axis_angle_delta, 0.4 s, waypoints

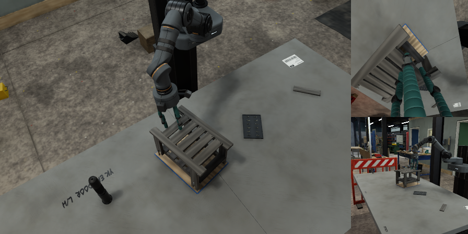R 502 -367 216, 15 3 -99, -97 -20 -15, 61. Base. Camera 1175 -680 1242, -54 26 -80, 53 84 -8

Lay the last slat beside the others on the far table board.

position: -0.1 0.4 0.7; rotation: -0.11 -0.15 -0.98 0.2
